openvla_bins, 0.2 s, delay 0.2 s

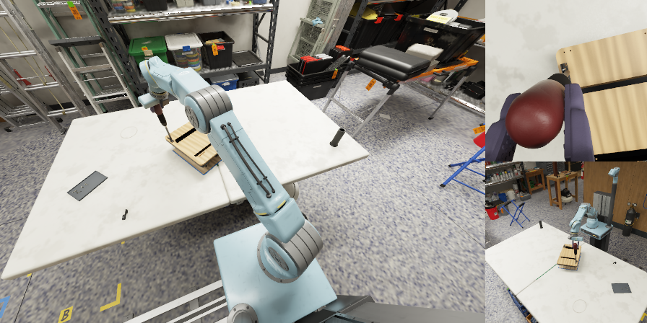R -373 -252 735, -36 31 88, 66 -58 48, 34. Base. Camera 710, 0 -62 -78

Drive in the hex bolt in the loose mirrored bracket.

128 128 128 128 128 128 91 128 128 128
